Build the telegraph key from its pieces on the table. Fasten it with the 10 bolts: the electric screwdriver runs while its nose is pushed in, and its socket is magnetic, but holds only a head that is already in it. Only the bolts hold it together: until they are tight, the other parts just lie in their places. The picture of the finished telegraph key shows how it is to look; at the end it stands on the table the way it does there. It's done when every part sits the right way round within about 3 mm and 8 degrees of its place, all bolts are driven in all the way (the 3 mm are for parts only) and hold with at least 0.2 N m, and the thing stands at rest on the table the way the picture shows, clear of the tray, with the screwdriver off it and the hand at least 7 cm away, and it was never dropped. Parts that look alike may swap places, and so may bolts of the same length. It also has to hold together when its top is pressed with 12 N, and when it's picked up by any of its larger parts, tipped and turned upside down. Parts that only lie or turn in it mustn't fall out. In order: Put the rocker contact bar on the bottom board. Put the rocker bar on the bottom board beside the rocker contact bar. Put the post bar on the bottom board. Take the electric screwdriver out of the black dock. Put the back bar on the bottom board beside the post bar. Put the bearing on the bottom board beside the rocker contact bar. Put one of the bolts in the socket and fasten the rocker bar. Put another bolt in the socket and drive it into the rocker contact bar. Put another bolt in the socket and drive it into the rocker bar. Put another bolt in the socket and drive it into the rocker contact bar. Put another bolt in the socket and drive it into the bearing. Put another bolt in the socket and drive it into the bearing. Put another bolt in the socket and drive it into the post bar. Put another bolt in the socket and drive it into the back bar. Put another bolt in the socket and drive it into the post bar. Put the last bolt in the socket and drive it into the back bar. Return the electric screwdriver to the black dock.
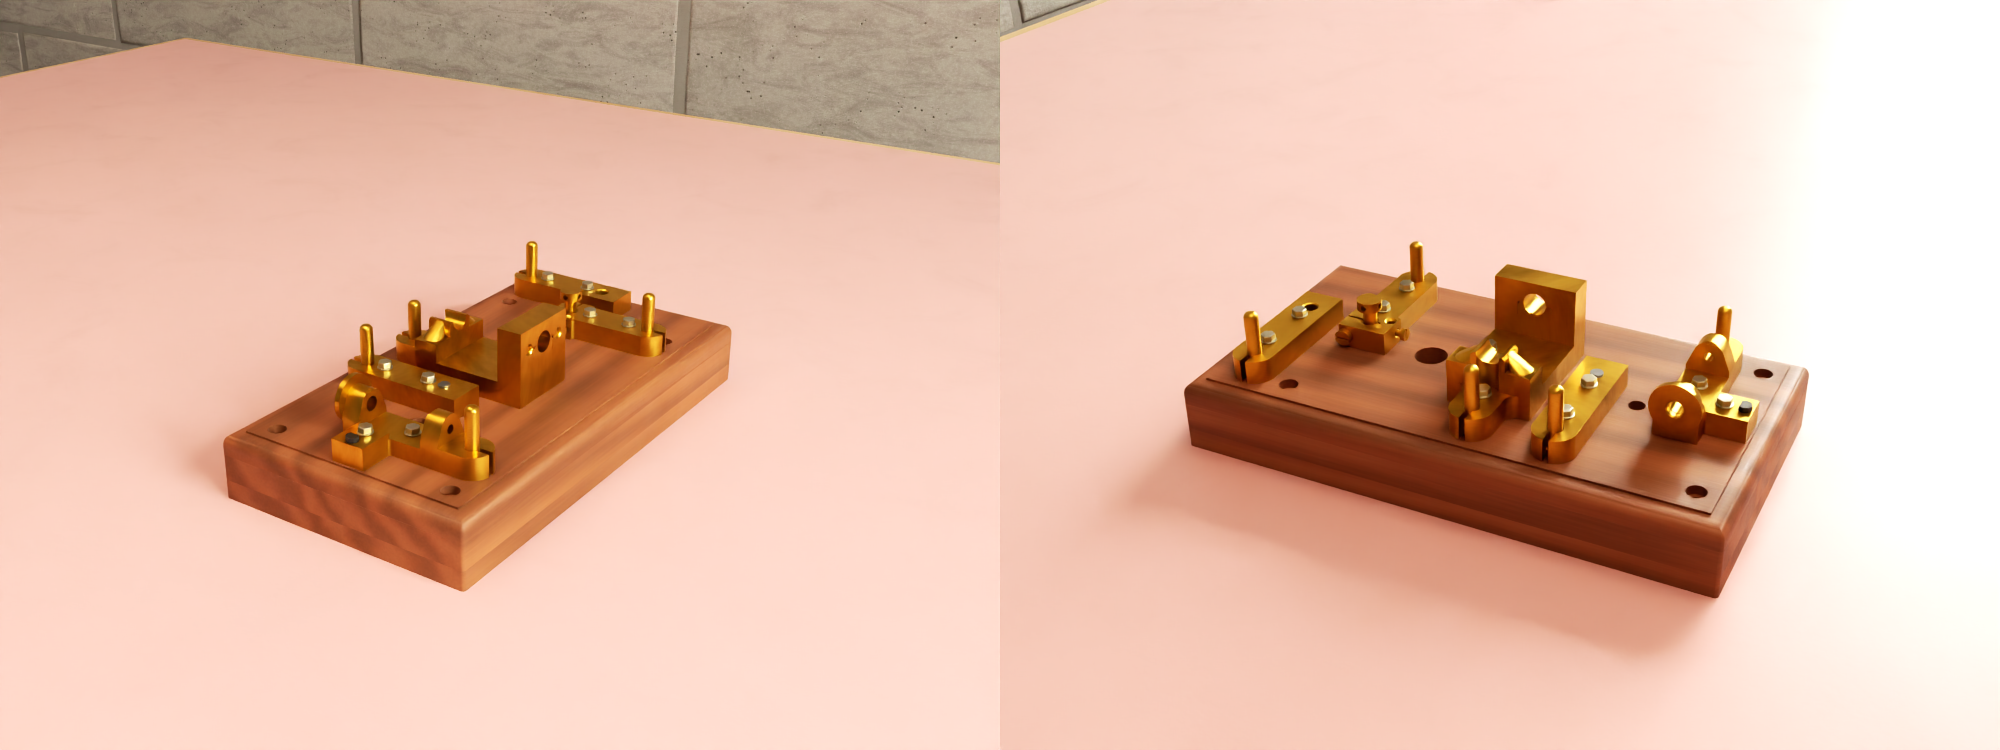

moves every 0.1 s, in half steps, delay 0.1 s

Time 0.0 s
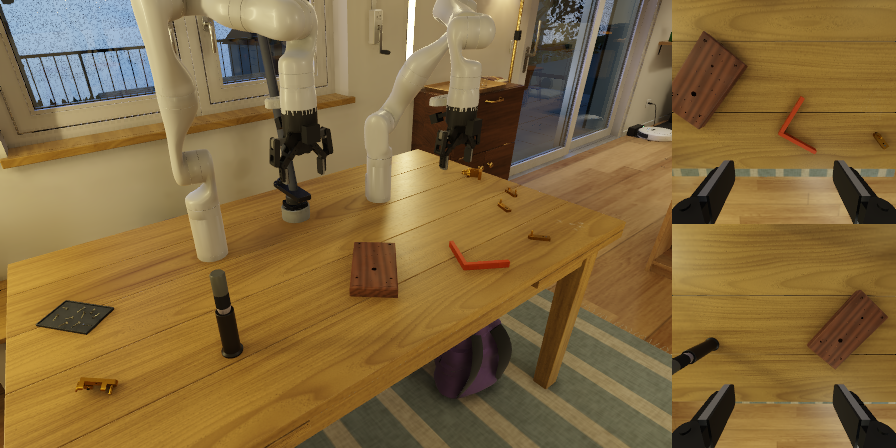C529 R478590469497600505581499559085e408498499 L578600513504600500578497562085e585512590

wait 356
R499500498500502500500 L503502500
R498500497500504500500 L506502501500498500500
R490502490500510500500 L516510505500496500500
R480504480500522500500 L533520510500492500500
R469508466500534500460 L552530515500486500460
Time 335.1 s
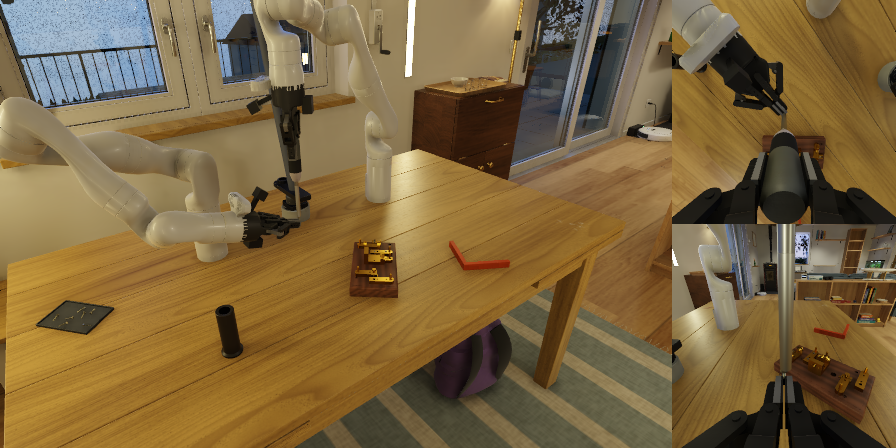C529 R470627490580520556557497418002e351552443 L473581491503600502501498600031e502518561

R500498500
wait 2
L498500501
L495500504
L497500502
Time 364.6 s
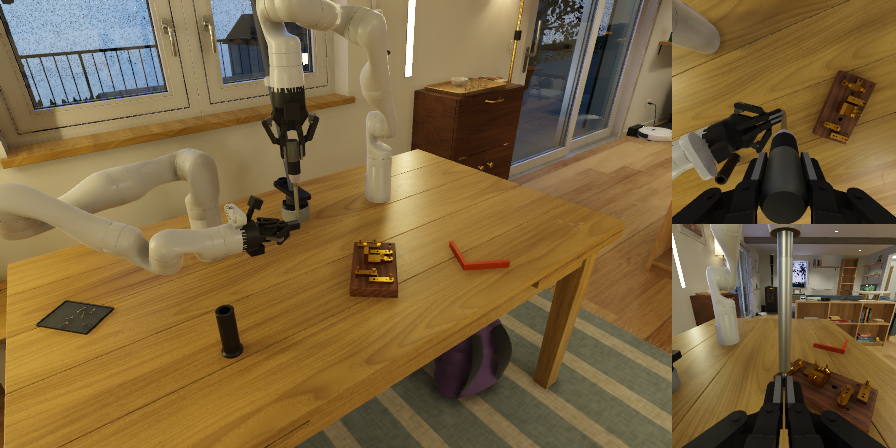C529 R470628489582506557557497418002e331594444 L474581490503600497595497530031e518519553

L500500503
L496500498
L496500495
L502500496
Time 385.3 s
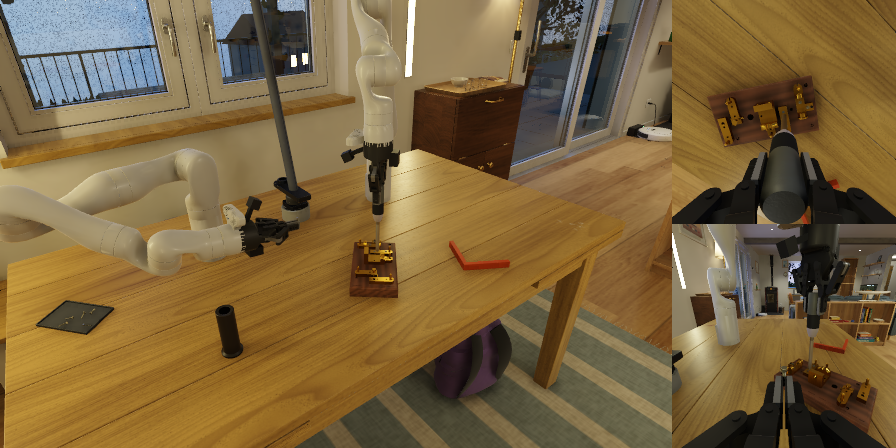C529 R470627489582505557557497418002e329596445 L525618506504600502522497598031e524504576

hold
L500508500
L501508502
hold
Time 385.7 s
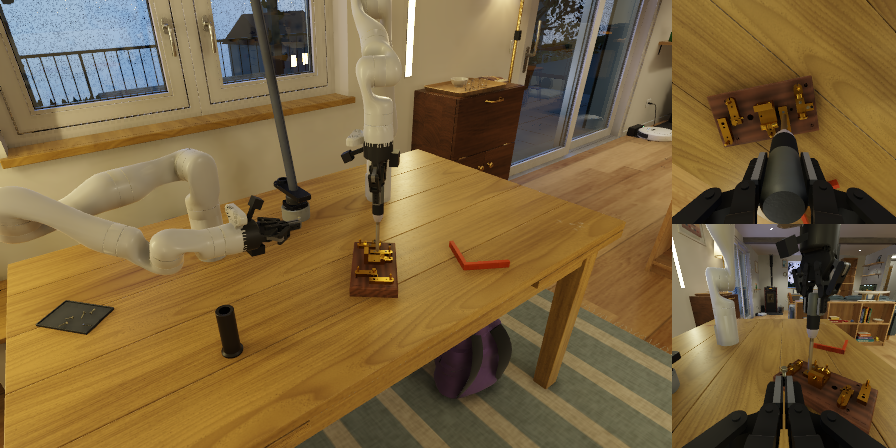C529 R471627489582505557557497418002e330596444 L525618506504600502522497598031e524504576

L501508502
L500510500
hold
hold
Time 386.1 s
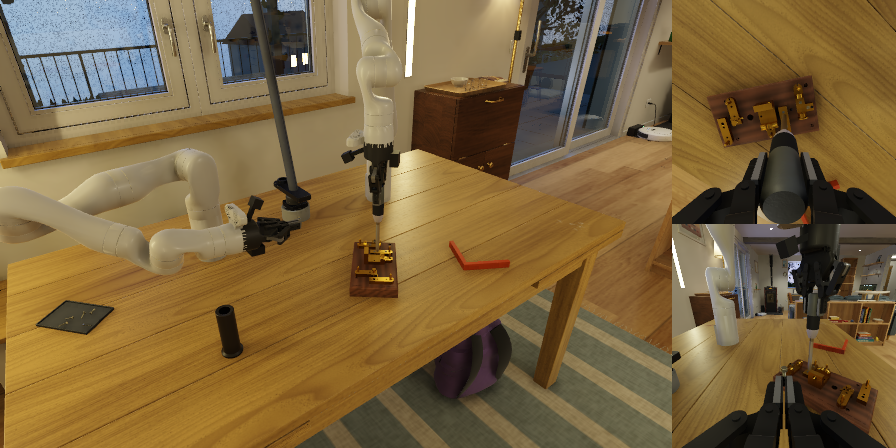C529 R471627489582505557557497418002e330596444 L525619506504600502522497598031e524504576

L503508500
hold
hold
hold
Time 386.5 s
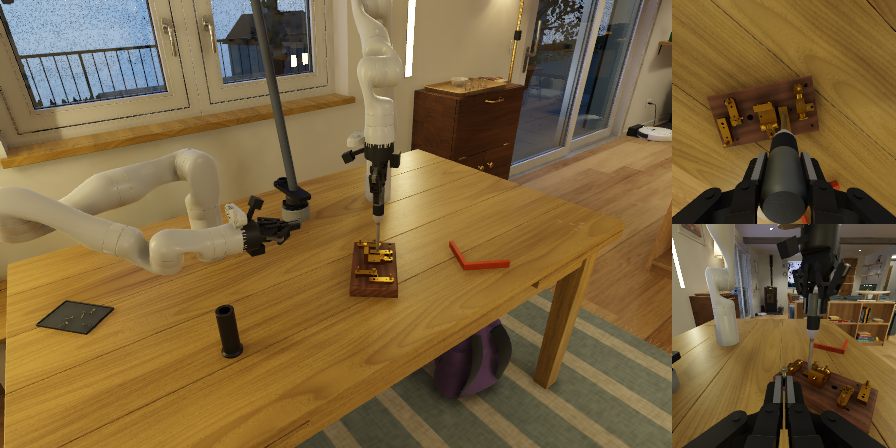C529 R471628489582505557557497418002e330596444 L526619506503600502522497598031e525504575

hold
L500508500
hold
L500510500
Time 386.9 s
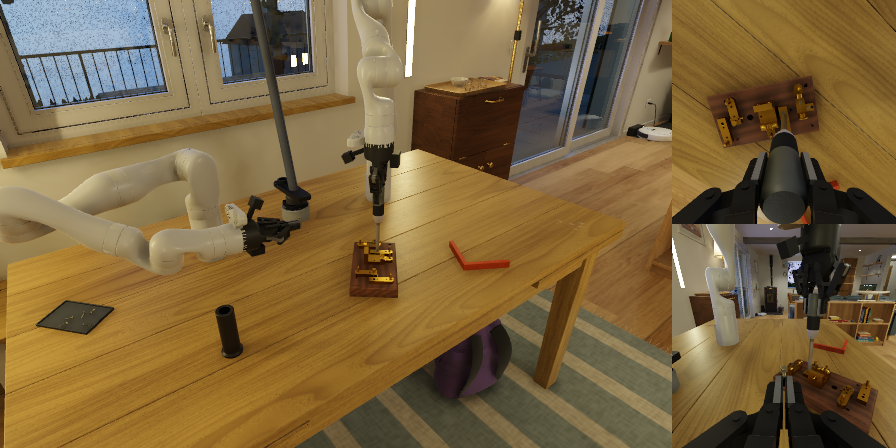C529 R471628489582505557557497418002e330596444 L525619506503600502522497598031e525504575

hold
hold
L498506501
hold
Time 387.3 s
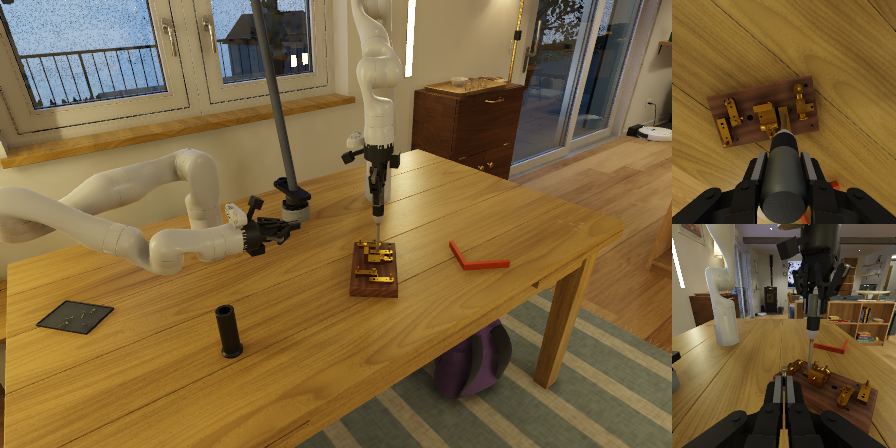C529 R471628489582505557557497418002e330596444 L525619506503600502522497598031e524505575

hold
L500508500
hold
hold
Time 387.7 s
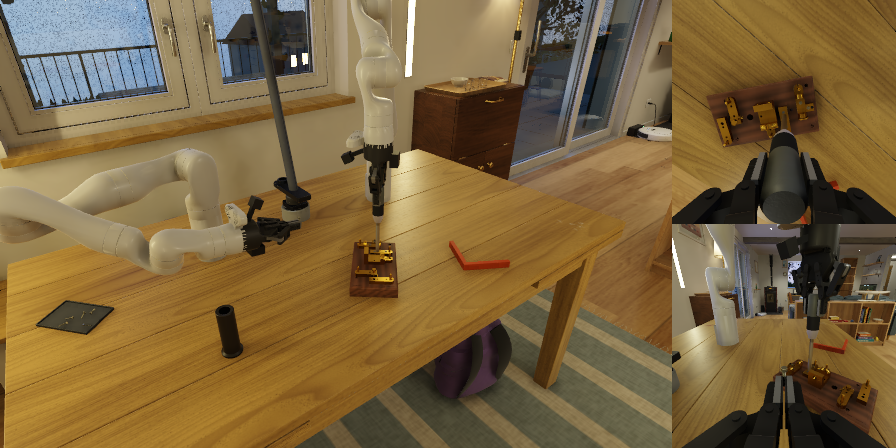C529 R471628489582505557557497418002e330596444 L525619506504600502521497598031e524505575

L500508503
hold
hold
L500508500
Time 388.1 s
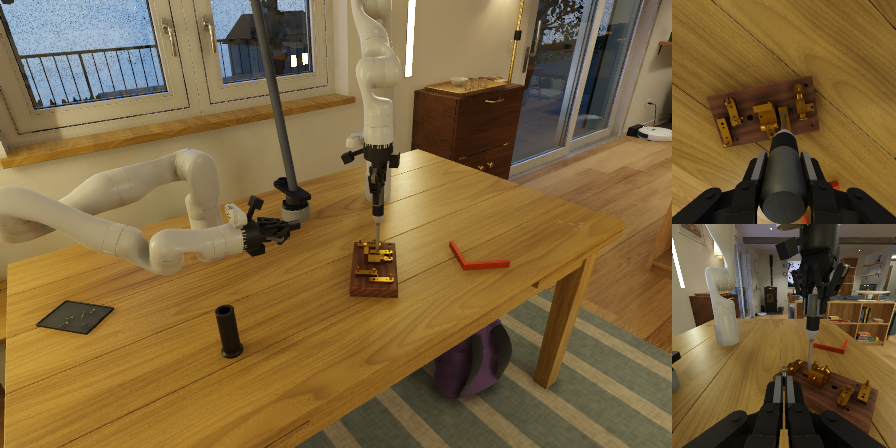C529 R471628489582505557557497418002e330596444 L525619506504600502522498598031e524504576

hold
hold
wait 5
L498506501
L498500501
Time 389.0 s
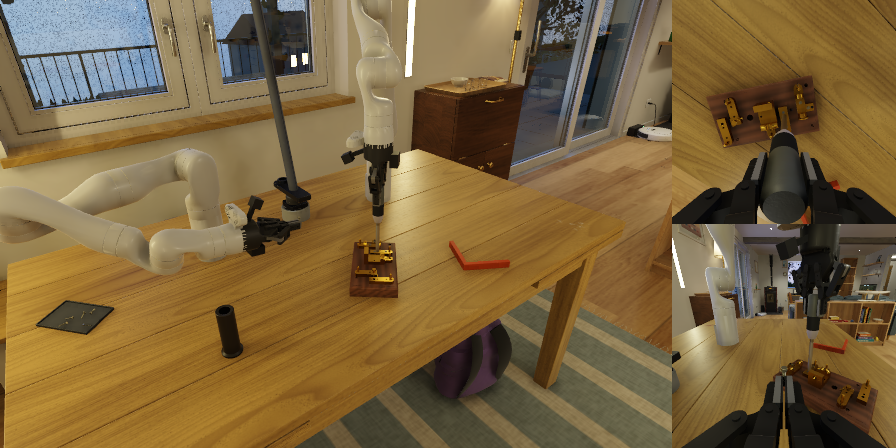C529 R471628489582505557557497418002e330596444 L525619506504600502522497598031e524504575

L498492501
L500482503
L500466503
L496442498
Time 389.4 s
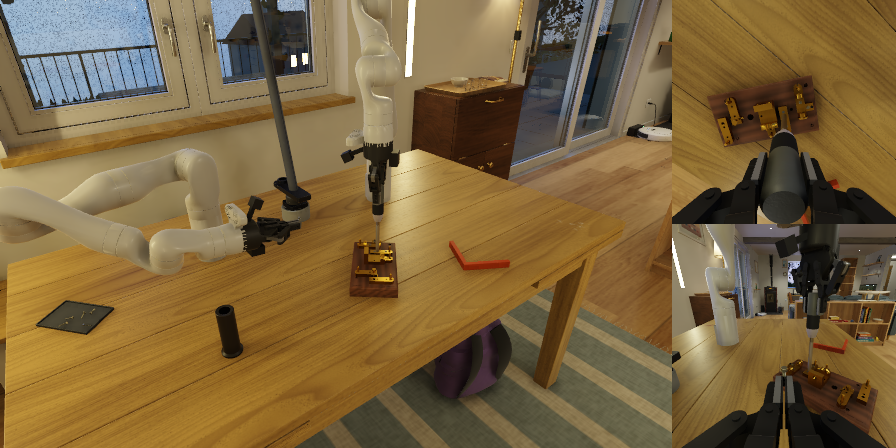C529 R471628489582505557557497418002e330596444 L525618506504600501522498598031e525504576

L489434496e494494515
L471428495500496500500
L449430494500494500500
L429440487502492499500
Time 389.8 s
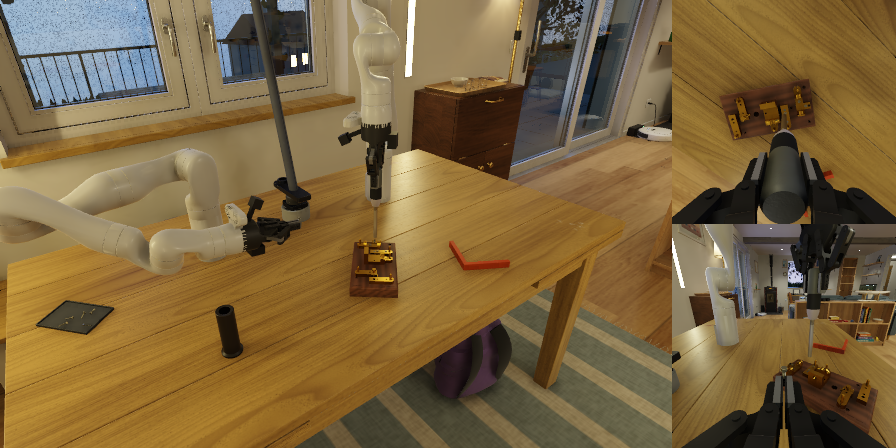C529 R471628489582505557557497418002e330596444 L522605506503600501521498598031e524502580

L418448483502490499500
L411450480500488500500
L410444479498488501500
L406444480500488500500
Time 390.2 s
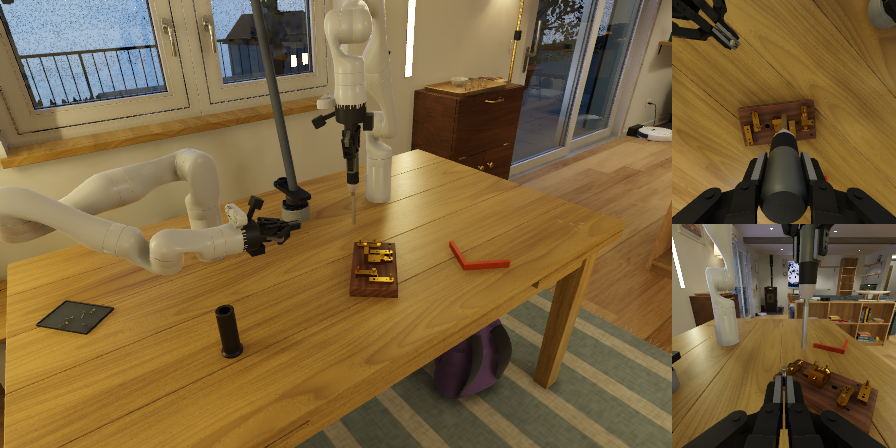C529 R471628489582505557557497418002e330596444 L506592503504600502513497599031e519504579

L406448480500488500500
L412454477500490500500e451530462
L422464475500492500500
L434480473501494502500
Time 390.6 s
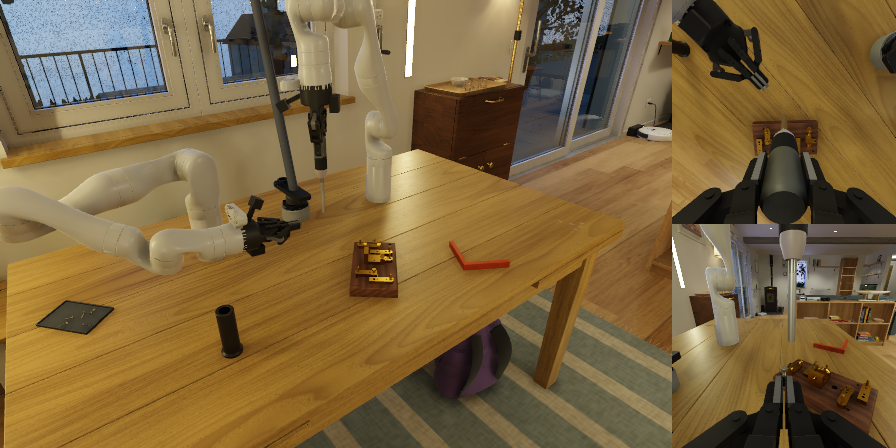C529 R471628489582506557557497418002e330596444 L486581498504600502505498600031e510509572

L446492476
L463500478498498501500
L475502481
L487502487
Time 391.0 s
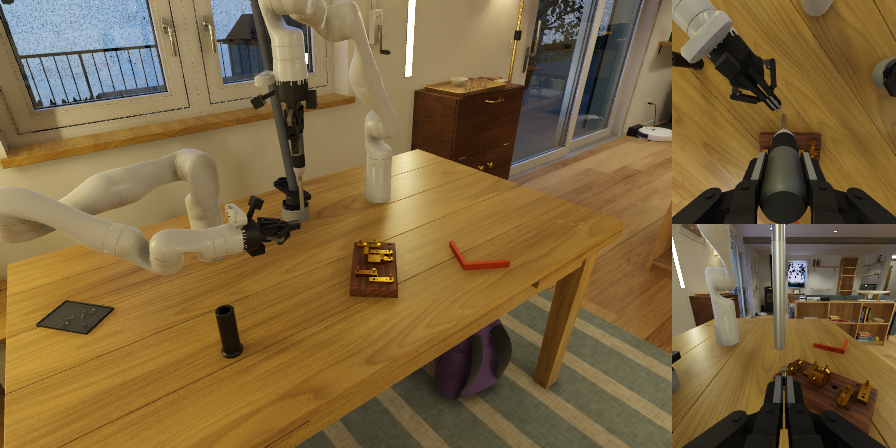C529 R471628489582506557557497418002e330596444 L474578493503600503501497600031e503516563

L497500492
L500500497500500500500
hold
L500498500
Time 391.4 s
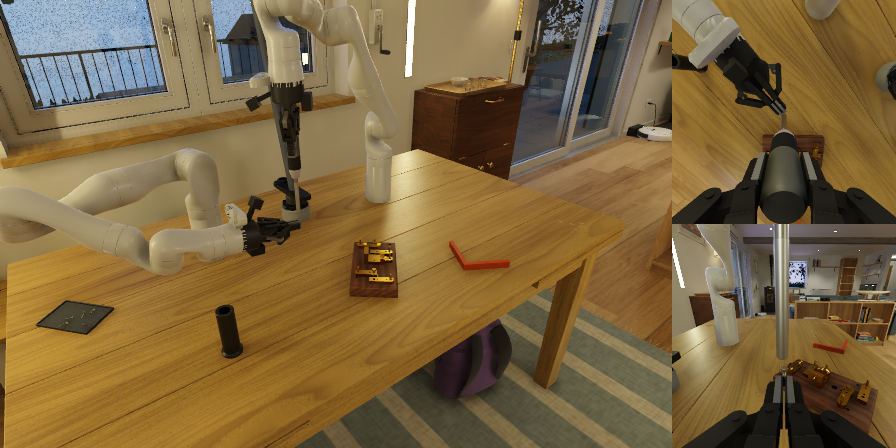C529 R471628489582505557557497418002e330596444 L472579492503600502501498600031e502518561

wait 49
L499500498
L500506497
L500510497
L500510497
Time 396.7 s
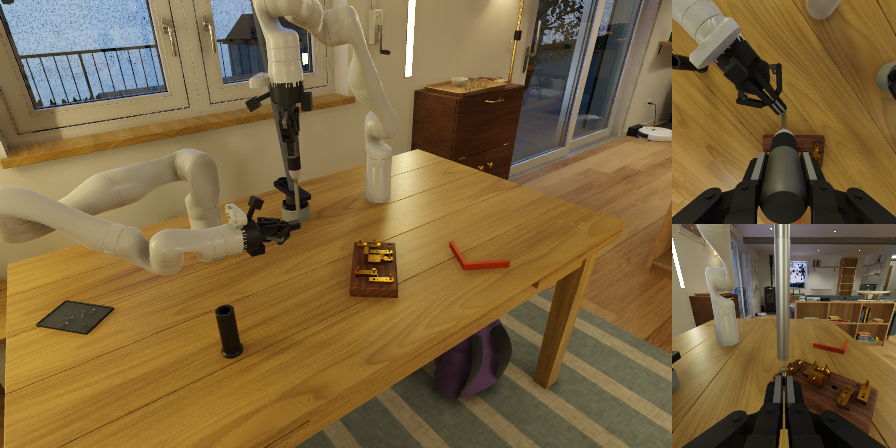C529 R471628489582505557557497418002e330596444 L472579491503600502501498600031e501518561

L500508500
L500508500
L500504500
L500504500
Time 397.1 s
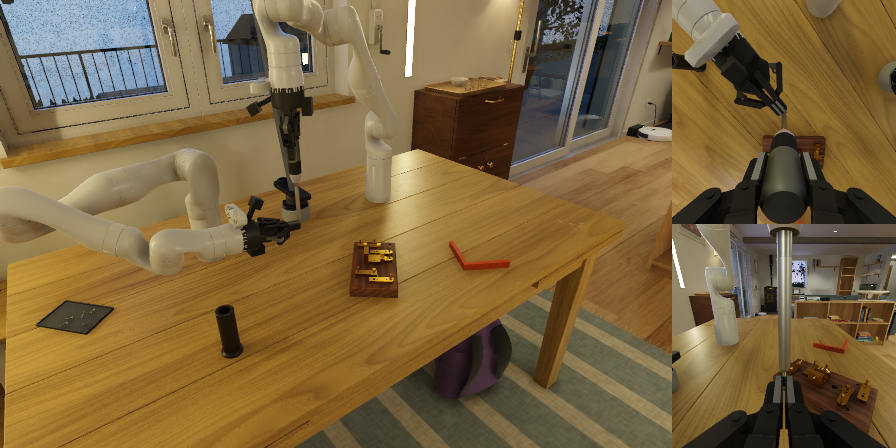C529 R471628489582506557557497418002e330596444 L472581491503600502501498600031e501518561

hold
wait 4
L501502502
L501500504
L498500501
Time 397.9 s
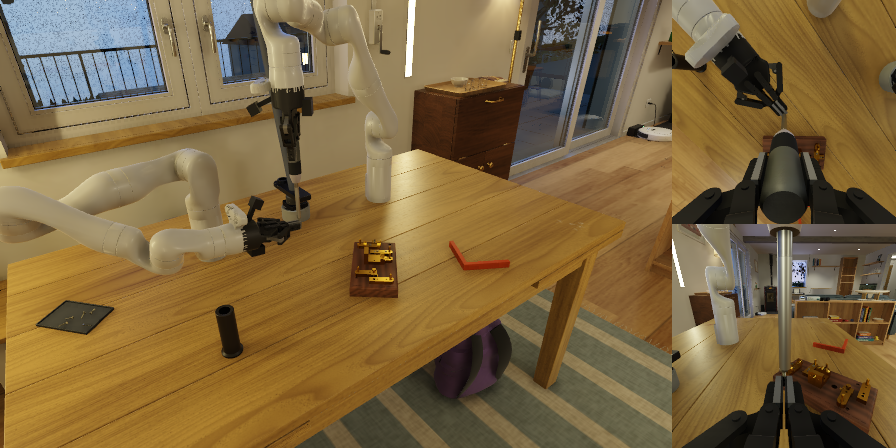C529 R471628489582506557557497418002e330596444 L473582491503600502501498600031e502518561

L495500496
L499502496
L506500498
R500498500
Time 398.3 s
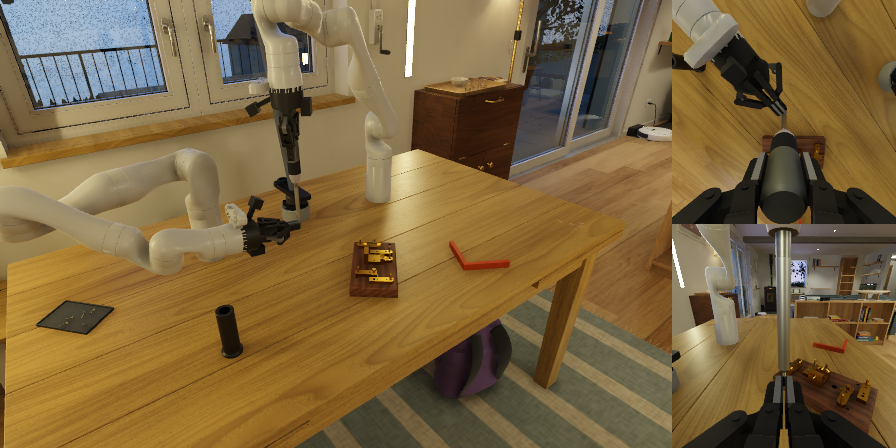C529 R471628489582506557557497418002e330596444 L472582491504600503501497600031e501519560

L500500500500502500500
L497500500499518498500
L496500501499542498500
L497502500500558500500e519496495
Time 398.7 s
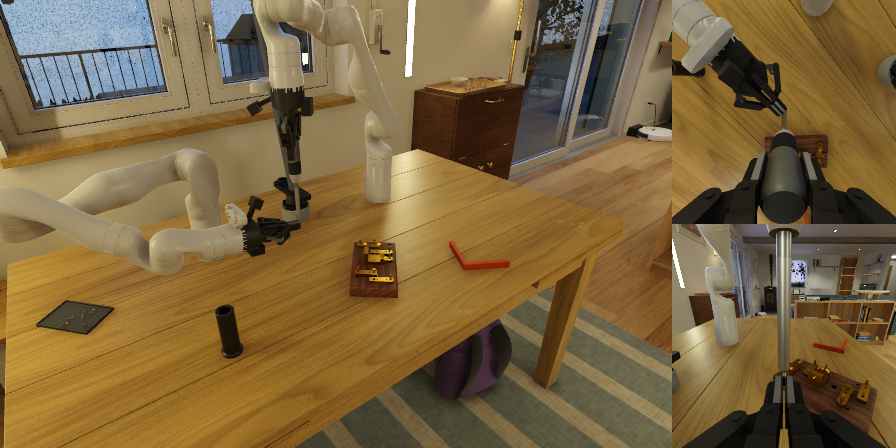C529 R471628489582506557557497418002e330596444 L472581491504600502511497599031e502518561

L498502501500564500500e534496489
L500502500501566502500e542496482
L500502500501568502500e544498481
L499502498501568502500e543502477
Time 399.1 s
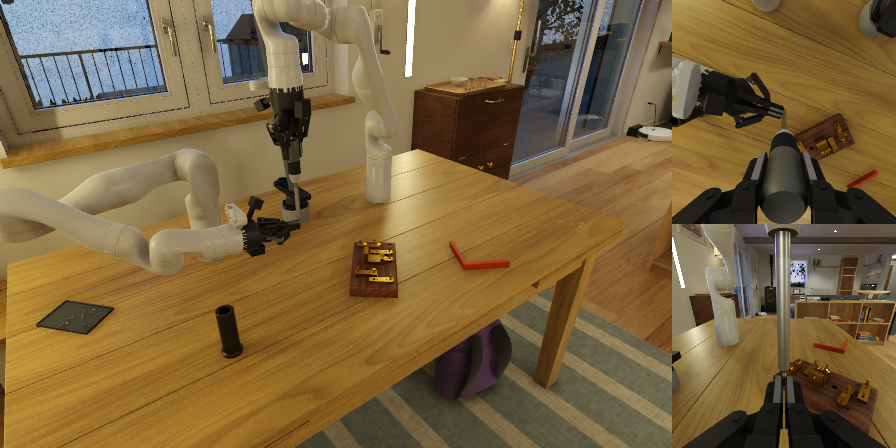C529 R471628489582506557557497418002e330596444 L473582491505600500556497583031e507517559

L499502498501566502500e543504477
L499498498500564503500
L500498500500560503500e524502489
L498500501500546503500
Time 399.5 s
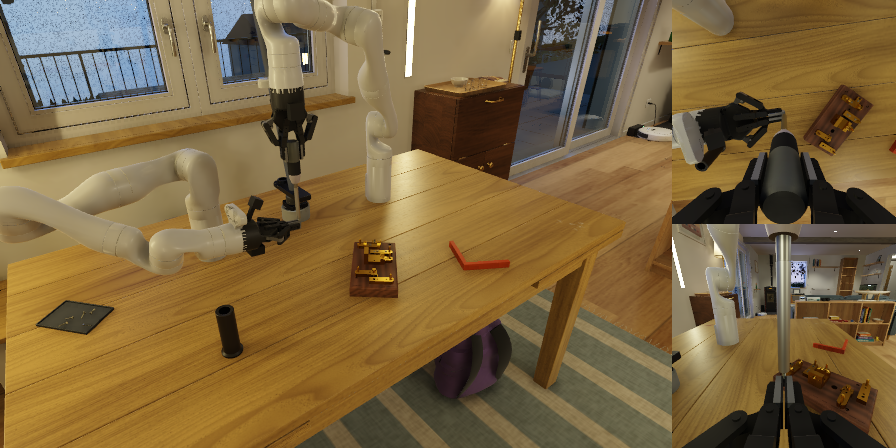C529 R470627489582506557557497418002e330596444 L473582490504600498589497546031e515518554

L497500500498518501500
L497500500500494503500
L499500498500482503500
L500500497500480503500
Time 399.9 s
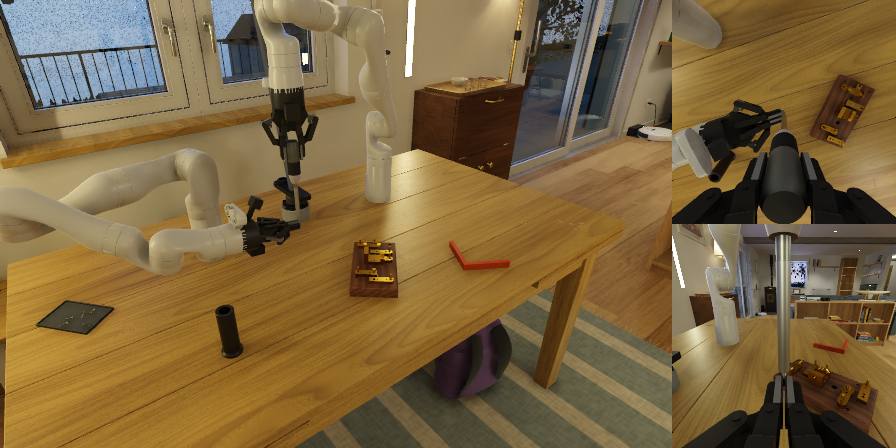C529 R470628489582506557557497418002e330596444 L474582490504600498593497537031e516519553

L499500498498482501500
L499502498498486501500
L499500498498492501500
hold
